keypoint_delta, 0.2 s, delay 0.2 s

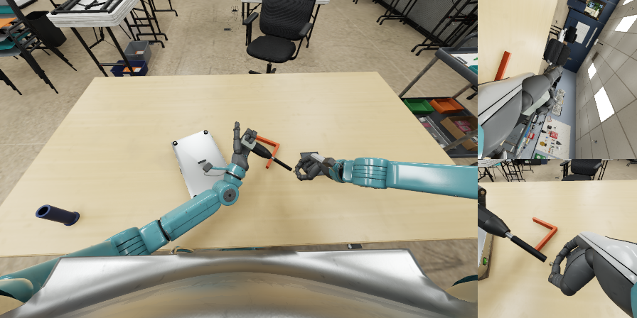R 198 521 268, -64 77 -9, 22 29 93, 0, tips 18 39 106, 20 51 108, 7 45 63. L 53 377 355, 50 -78 38, -11 -49 -87, 0, tips 66 -94 80, 22 -38 74, 5 -36 72. Base. Head -1 58. Camera 1368, 0 85 53, 100 0 0

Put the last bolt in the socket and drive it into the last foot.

R494495483508512538511505539t501509496i501491493m500500501 L500499500501500500501501500t498499500i501498494m500497494
